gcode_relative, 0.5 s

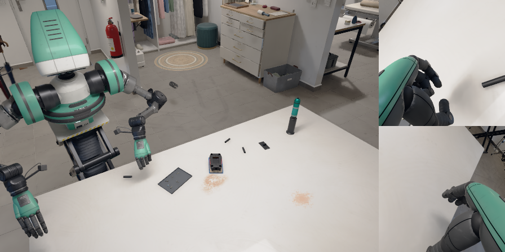R 487 -341 862, 0 0 -100, 100 0 0, 96, tips 15 -12 123, 21 106 124, 4 106 125, -13 107 122, -28 104 102. L 433 134 825, 1 2 -100, -90 44 0, 11, tips 17 -28 106, 17 -65 108, 6 -43 74, -9 -40 65, -21 -39 59. Base. Camera 1362 -241 1738, -66 48 -58, 61 79 -4

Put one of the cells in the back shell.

T2 G91 G1 X-20.0 Y-47.5 Z-37.8 A-0.8 B0.5 C-10.7 S11.5
